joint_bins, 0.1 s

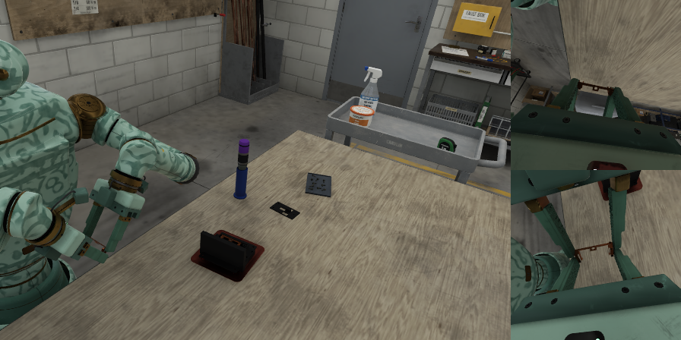R joints 81 31 -55 120 118 -101 22, 441 -13 189, 0 58 -82, 100 1 1, 64. L joints 75 26 -46 120 121 -111 28, 441 14 202, 0 -59 -80, 100 0 -1, 65. Torso joints 208. Base. Camera 1038 -373 784, -43 75 -50, 84 54 9

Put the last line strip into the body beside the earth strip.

127 128 129 128 128 129 128 188 128 128 128 128 128 128 128 141 128 128 128 128
